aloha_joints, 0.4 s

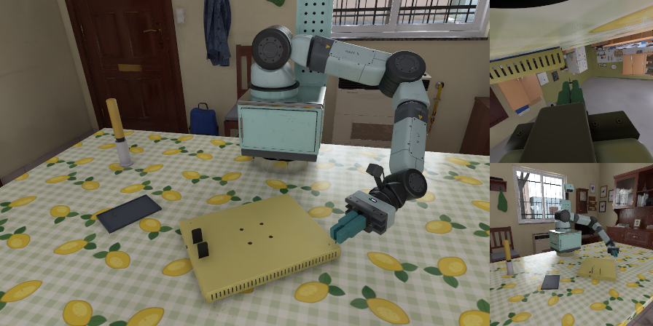R joints -91 97 -52 91 -25 42 -40, 450 192 835, 75 -64 -14, 65 76 2, 6. Camera 1001 154 1282, -85 -25 -46, -26 96 -4
[-1.580, 1.700, -0.909, 1.592, -0.435, 0.736, -0.697, 0.06]

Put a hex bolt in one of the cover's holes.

[-1.582, 1.753, -0.895, 1.522, -0.434, 0.804, -0.688, 0.00]
